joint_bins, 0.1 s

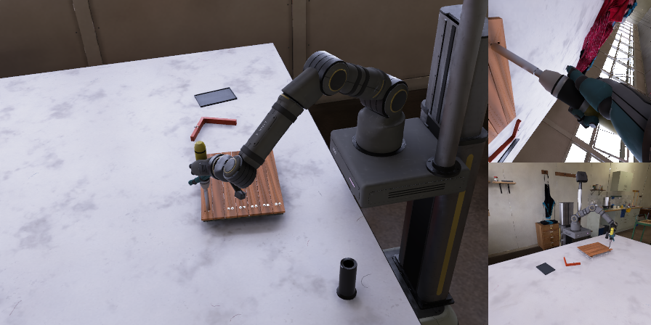R joints -27 50 -3 80 -75 73 50, 567 22 932, -17 -90 -39, 98 -17 -5, 0, tips 56 80 66, 17 26 62, 4 23 52. Torso joints 532. Base. Camera 614 1220 1802, -10 -80 -59, -98 17 -6

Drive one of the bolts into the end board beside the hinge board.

128 128 128 128 128 128 128 0 128 128 128 128 128 128 128 128 128 128 128 128 128
